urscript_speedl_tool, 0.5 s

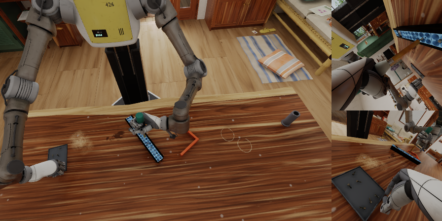R -542 835 222, -11 99 4, 86 8 51, 0, tips 18 40 123, 19 62 124, 7 47 80, -11 43 71. L -179 679 346, -82 4 -57, 57 -4 -82, 0, tips 22 -63 116, 21 -40 74, 6 -39 73, -10 -36 67. Base. Camera 869, -2 83 56, 100 2 0

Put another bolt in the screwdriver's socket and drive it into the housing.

speedl(in_tool([0.000, 0.000, 0.000, 0.00, 0.00, 0.00]), a=5) # right
rq_move(255) # right
set_thumb([0.000, 0.000, 0.000]) # right
set_index([0.000, 0.000, 0.000]) # right
set_middle([0.000, 0.000, 0.000]) # right
set_ring([0.000, 0.000, 0.000]) # right
speedl(in_tool([0.009, 0.002, 0.005, 0.00, 0.00, 0.00]), a=5) # left
rq_move(255) # left
set_thumb([0.000, 0.000, 0.000]) # left
set_index([0.000, 0.000, 0.000]) # left
set_middle([0.000, 0.000, 0.000]) # left
set_ring([0.000, 0.000, 0.000]) # left
set_base([0.000, 0.000, 0.000])
